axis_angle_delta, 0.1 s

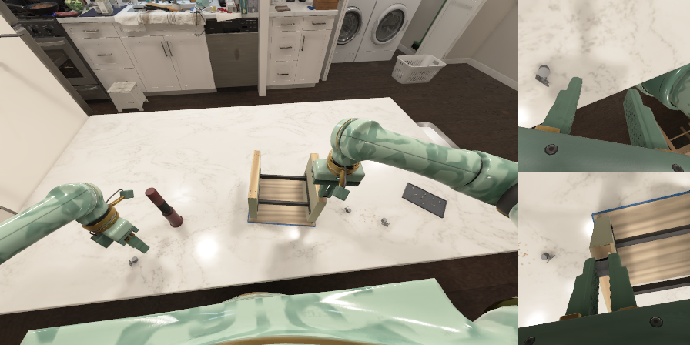R 373 -228 220, 0 0 -100, 16 99 0, 12. L 313 326 119, -22 -23 -95, -46 -83 31, 45. Base. Camera 117 -8 680, 60 -6 -79, -11 -99 0

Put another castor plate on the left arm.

right position: 0.1 0.0 -0.1; rotation: 0.34 -0.93 -0.14 0.1; gripper: 0.0
left position: -0.6 3.8 -3.3; rotation: 0.33 -0.18 -0.93 17.3
